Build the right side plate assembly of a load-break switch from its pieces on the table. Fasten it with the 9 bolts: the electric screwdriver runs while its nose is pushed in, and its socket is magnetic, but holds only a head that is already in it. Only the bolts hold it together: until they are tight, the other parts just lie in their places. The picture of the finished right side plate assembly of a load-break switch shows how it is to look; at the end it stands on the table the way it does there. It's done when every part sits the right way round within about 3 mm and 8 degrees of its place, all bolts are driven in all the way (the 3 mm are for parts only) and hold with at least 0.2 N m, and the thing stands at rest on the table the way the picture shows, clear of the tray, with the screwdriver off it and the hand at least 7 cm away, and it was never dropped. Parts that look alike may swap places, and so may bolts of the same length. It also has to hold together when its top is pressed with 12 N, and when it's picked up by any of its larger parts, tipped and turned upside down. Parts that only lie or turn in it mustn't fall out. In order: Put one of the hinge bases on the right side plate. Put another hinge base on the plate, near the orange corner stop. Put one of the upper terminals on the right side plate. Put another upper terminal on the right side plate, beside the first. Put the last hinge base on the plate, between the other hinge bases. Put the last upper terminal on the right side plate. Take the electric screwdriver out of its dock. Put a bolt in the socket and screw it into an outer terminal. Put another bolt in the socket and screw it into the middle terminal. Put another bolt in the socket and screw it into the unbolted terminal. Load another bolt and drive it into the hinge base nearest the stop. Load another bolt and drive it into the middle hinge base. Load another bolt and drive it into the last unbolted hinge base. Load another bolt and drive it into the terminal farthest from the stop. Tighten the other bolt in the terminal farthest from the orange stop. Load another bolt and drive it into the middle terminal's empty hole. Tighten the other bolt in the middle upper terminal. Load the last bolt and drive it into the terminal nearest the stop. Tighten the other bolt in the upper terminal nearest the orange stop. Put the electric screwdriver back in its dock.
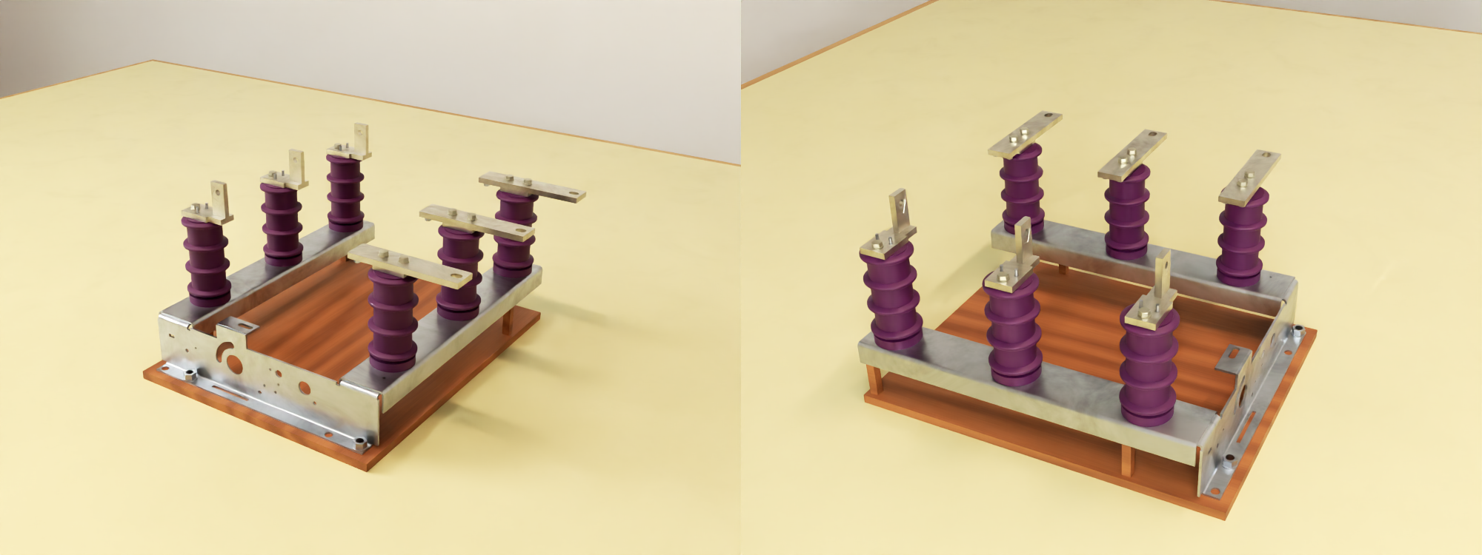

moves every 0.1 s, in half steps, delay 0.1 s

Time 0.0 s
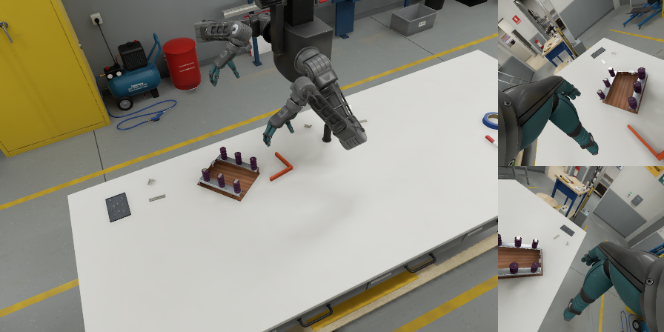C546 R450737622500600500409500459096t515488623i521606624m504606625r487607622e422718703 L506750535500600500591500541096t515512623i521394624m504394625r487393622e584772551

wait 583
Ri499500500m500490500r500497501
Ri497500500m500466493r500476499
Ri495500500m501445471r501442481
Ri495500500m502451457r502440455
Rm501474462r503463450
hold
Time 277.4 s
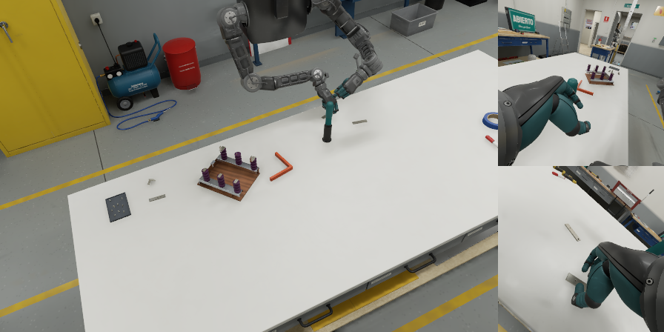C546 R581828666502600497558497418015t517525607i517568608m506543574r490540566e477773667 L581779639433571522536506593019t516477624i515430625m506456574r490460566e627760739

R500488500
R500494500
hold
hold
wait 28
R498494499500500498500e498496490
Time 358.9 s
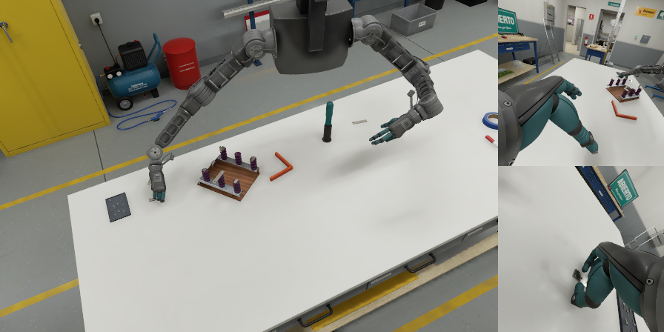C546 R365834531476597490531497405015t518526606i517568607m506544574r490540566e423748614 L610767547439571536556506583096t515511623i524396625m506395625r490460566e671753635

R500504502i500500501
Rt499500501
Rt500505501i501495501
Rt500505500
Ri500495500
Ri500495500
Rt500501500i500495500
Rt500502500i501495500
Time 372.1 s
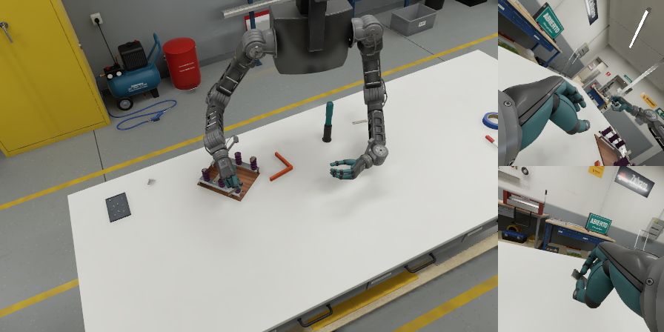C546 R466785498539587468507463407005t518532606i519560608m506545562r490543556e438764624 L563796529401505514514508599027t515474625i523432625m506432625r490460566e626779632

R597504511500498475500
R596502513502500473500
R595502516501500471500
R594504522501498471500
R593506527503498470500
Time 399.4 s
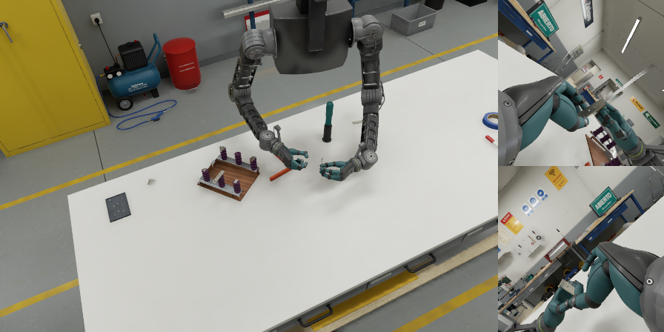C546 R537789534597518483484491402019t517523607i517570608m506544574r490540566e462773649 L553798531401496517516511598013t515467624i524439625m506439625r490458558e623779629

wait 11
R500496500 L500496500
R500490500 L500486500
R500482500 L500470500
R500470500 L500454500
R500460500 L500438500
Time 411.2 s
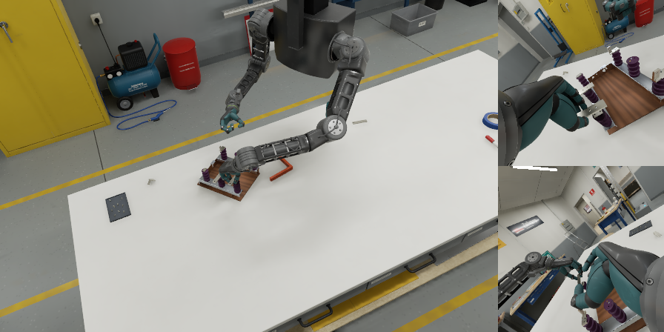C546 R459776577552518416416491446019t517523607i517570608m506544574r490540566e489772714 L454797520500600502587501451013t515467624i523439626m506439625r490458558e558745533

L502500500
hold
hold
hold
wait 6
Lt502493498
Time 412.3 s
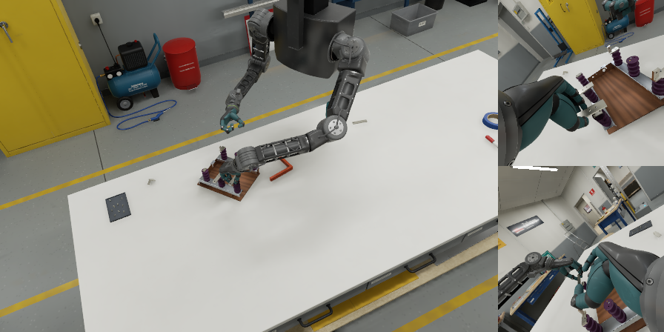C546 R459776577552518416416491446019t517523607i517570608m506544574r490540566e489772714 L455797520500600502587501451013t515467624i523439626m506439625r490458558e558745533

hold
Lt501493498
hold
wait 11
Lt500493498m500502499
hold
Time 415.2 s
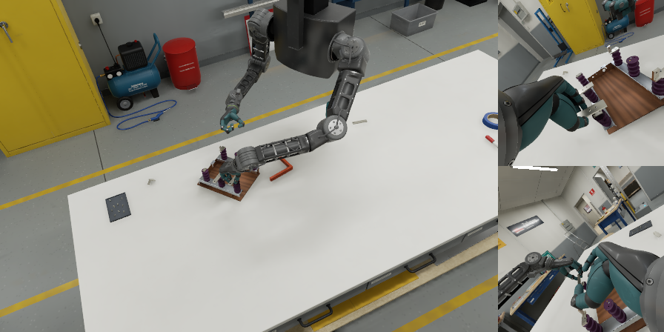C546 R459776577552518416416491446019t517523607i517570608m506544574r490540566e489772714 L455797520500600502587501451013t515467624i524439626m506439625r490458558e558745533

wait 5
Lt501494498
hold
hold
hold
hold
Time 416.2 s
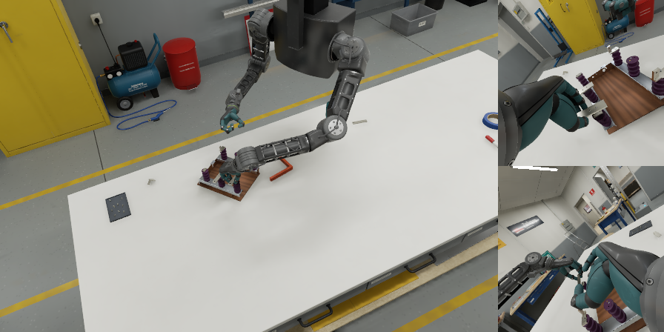C546 R459776577552518416416491446019t517523607i517570608m506544574r490540566e489772714 L455797520500600502587501451013t515467624i524439626m506439625r490458558e558745533

hold
L500502498502498500500
L498506499506498499500
L498512500508498498500
L500514500508498498500
L500516500506498499500t502494499
L500514500504498499500
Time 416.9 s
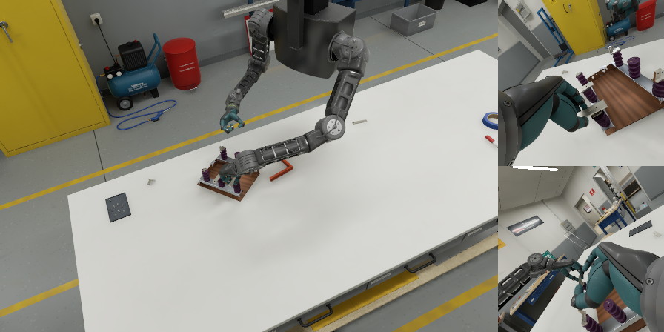C546 R459776577552518416416491446019t517523607i517570608m506544574r490540566e489772714 L455800520501600507588502453013t515467624i524439626m506439625r490458558e556746534

L500510500
Lm500502500
L500502498
Lt500493498i499505498
hold
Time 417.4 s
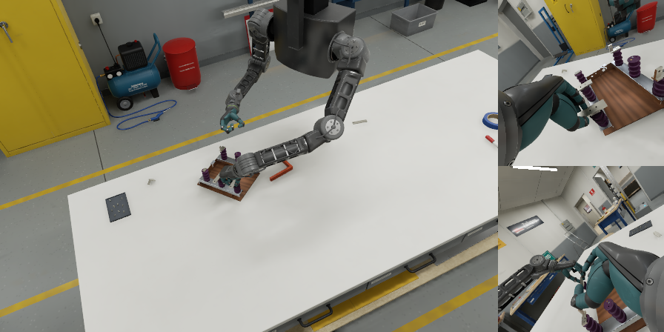C546 R459776577552518416416491446019t517523607i517570608m506544574r490540566e489772714 L455802520502600509589502454013t516467624i524439626m507439625r490458558e555746535

hold
Li500504499
Lm499503499
Lt502493498
Li499504499
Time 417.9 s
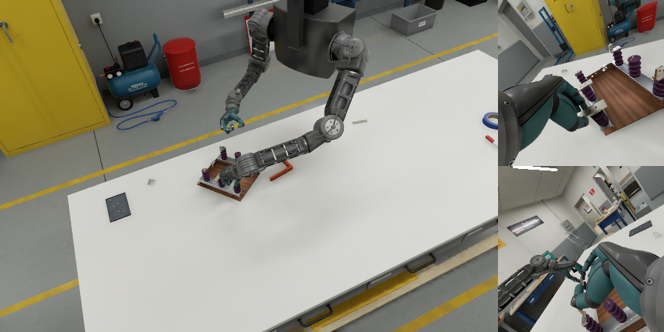C546 R459776577552518416416491446019t517523607i517570608m506544574r490540566e489772714 L454802520502600509589502454013t515467624i524439625m506439626r490458558e555746535

hold
hold
Lt500494498m500502499
hold
hold
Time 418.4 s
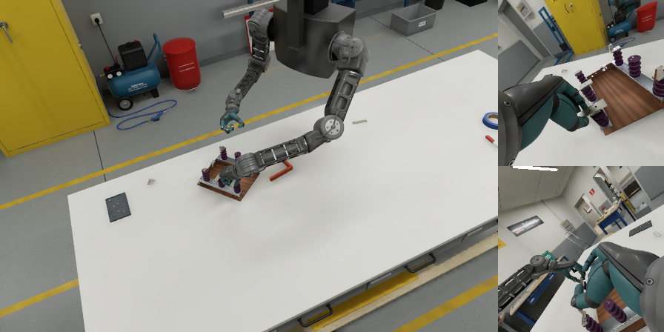C546 R459776577552518416416491446019t517523607i517570608m506544574r490540566e489772714 L454802520502600508589502454013t516467624i524439626m506439625r490458558e555746535

hold
hold
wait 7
Lt501494499
hold
hold
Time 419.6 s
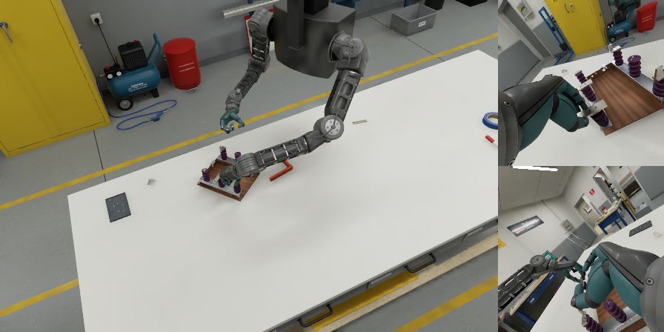C546 R459776577552518416416491446019t517523607i517570608m506544574r490540566e489772714 L454802520502600508589502454013t515467624i524439626m506439625r490458558e555746535

hold
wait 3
L500500500502500501500
L500502502
L500504502
L500504500500498502500
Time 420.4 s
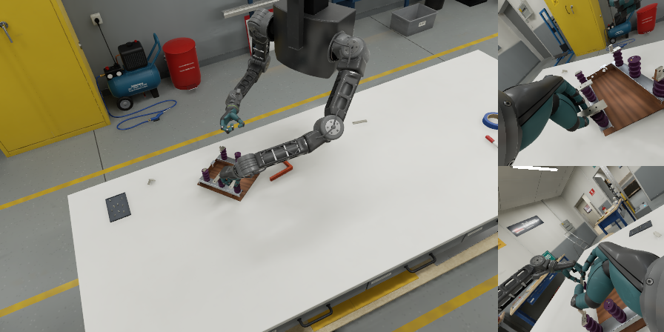C546 R459776577552518416416491446019t517523607i517570608m506544574r490540566e489772714 L454802520501600510589503454013t515467624i524439626m506439625r490458558e555746535

hold
L500500500500500500500i499505498
L500500500
L500502500t501493498
Li499504499
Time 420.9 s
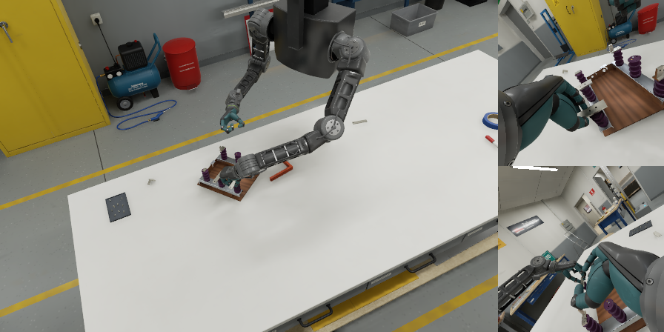C546 R459776577552518416416491446019t517523607i517570608m506544574r490540566e489772714 L454803520500600510589504454013t515468625i524440625m506439625r490458558e556747536

L500502500
hold
L500500500
hold
hold
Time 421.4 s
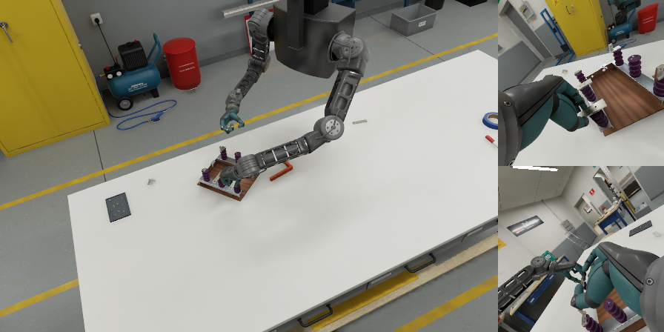C546 R459776577552518416416491446019t517523607i517570608m506544574r490540566e489772714 L454803520501600510589504454013t515467624i523440625m506439625r490458558e556747536

L500500500
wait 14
Lt500494498
hold
hold
hold
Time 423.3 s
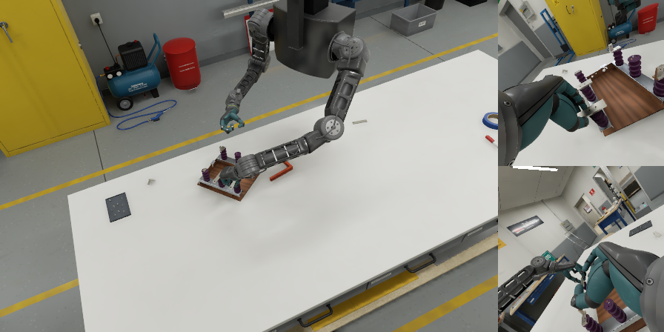C546 R459776577552518416416491446019t517523607i517570608m506544574r490540566e489772714 L454803520501600510589504454013t515467624i523440625m506439625r490458558e556747536

hold
hold
hold
Lm500503499
Lt501494499
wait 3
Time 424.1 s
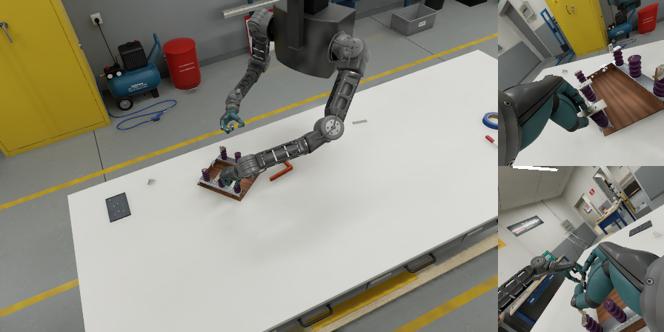C546 R459776577552518416416491446019t517523607i517570608m506544574r490540566e489772714 L454803520501600510589504454013t515468624i523440625m506439625r490458558e556747536

Lt501493498
Lt501496499i500502499m500501499
Lt500499500i500501500m500501500
Lt500502500i500498500m500498500
Lt500504500i500496500m500496500
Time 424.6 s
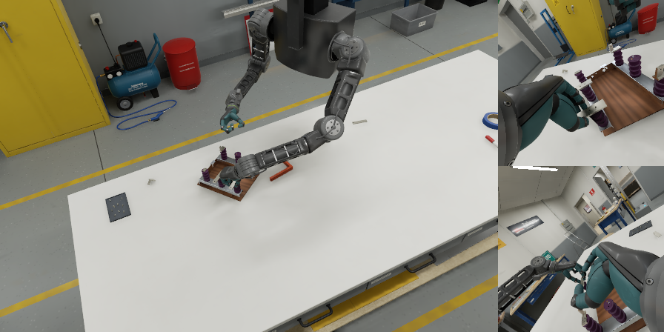C546 R459776577552518416416491446019t517523607i517570608m506544574r490540566e489772714 L454803520501600510589504454015t515468625i524439626m506439625r490458558e556747536

hold
Li500497500r500500501
Lr500501504
Lr500501505
Lt500504500i500496500m500496500r500501505
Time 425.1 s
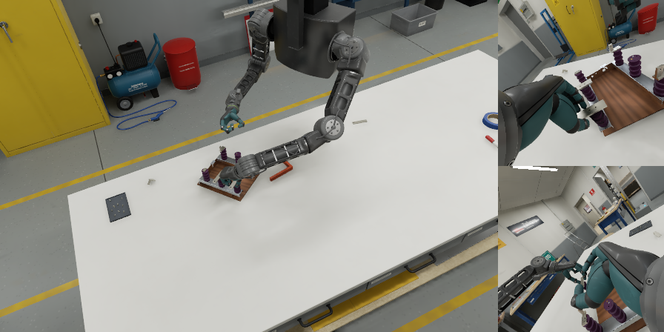C546 R459776577552518416416491446019t517523607i517570608m506544574r490540566e489772714 L454803520501600510589504454022t515472624i524435625m506435625r490459561e556747536

Lr500501504
hold
hold
Lr500500501
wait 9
L500496500
L500488500
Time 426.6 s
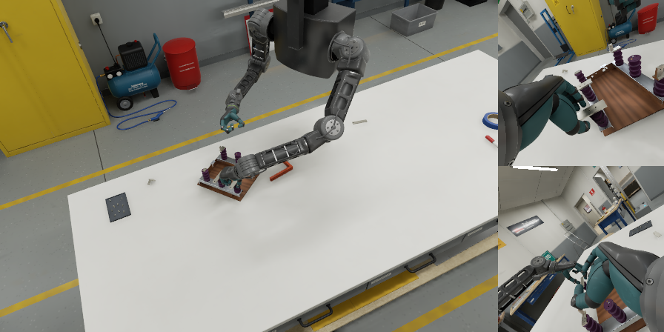C546 R459776577552518416416491446019t517523607i517570608m506544574r490540566e489772714 L454803520501600510589504454030t515476624i524431625m506431625r490460566e556747536

L500478498
L500472498
L500470500
L499470502
L500478500
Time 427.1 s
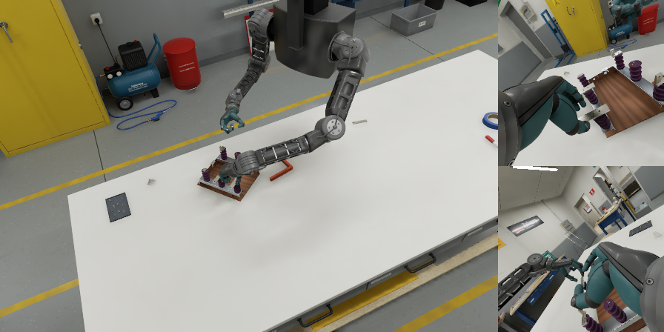C546 R459776577552518416416491446019t517523607i517570608m506544574r490540566e489772714 L454797520500600510589504454030t515476624i524431625m506431625r490460566e557746534

L500486500
L500492500
hold
L500500500
hold
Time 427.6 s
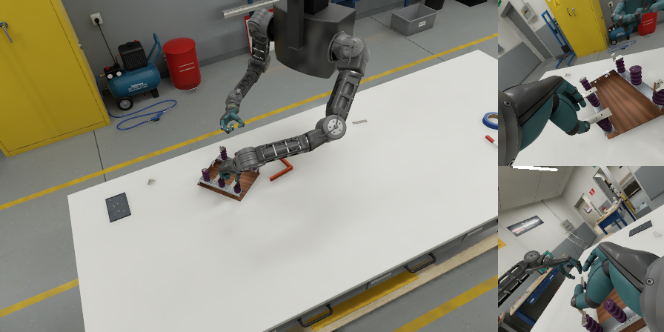C546 R459776577552518416416491446019t517523607i517570608m506544574r490540566e489772714 L454794520501600510589504454030t515476624i524431625m506431625r490460566e557745533

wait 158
Ri500501501
Rt501497506i499505508
Rt502487515i498517516
Rt500474517i498528515
Rt500471510i500528506
Rt499478502i501516500
Rt498490499i501506499
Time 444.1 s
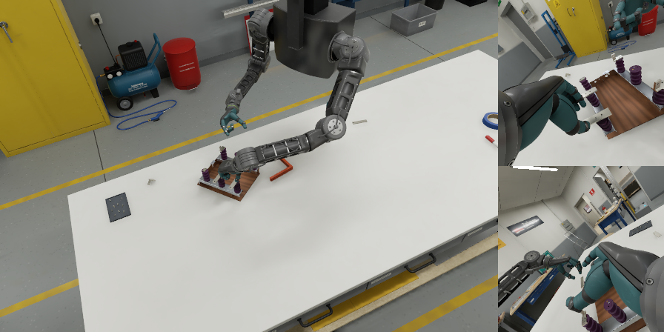C546 R459776577552518416416491446058t518499625i514599625m506544574r490540566e489772714 L454794520501600510589504454030t515476624i524431625m506431625r490460566e557745533

Rt497496499
hold
Ri500501500
Rt500499500
hold
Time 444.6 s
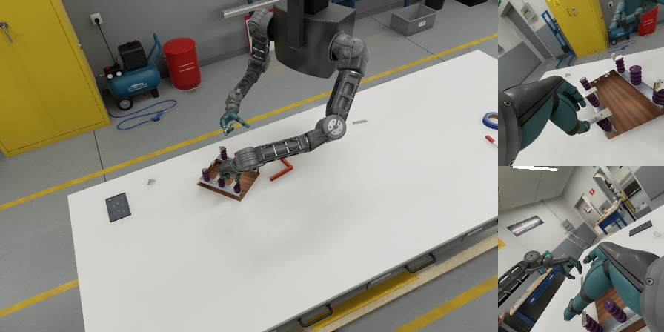C546 R459776577552518416416491446071t515488623i515605624m506544574r490540566e489772714 L454794520501600510589504454030t515476624i524431625m506431625r490460566e557745533

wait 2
Lt500501500i500498500m500501500
Lt500510501i498488502m499510494
Lt500523502i497476502m499524475
Lt500530500i495470499m500523460
Lt501526497i495477496m501513464
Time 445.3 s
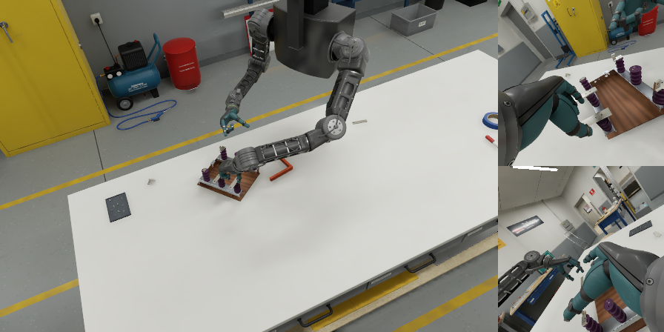C546 R459776577552518416416491446072t515488623i515606624m506544574r490540566e489772714 L454794520501600510589504454046t514492627i521412628m505450609r490460566e557745533

Li495487496m501503477
Lm501501491
Lt500503499m500500494
hold
hold
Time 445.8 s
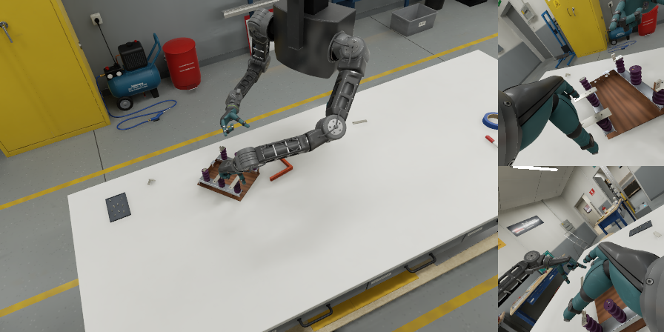C546 R459776577552518416416491446072t515488623i515606624m506544574r490540566e489772714 L454794520501600510589504454070t515512623i516397625m506457576r490460566e557745533

Lm500500499
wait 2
B500500502
B500500512
B500500528
B500500544
B500500556
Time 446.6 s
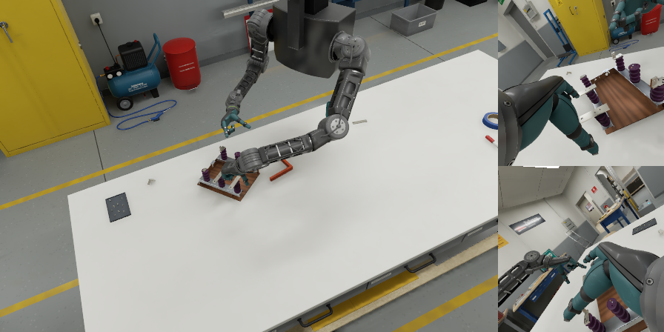C546 R462776574555518419419491443072t515488623i515606624m506544574r490540566e487772711 L459794516500600510591504458071t515512623i516397625m506457574r490460566e561745534

B500500564
B500500568
B500500568
B500500564
B500500556
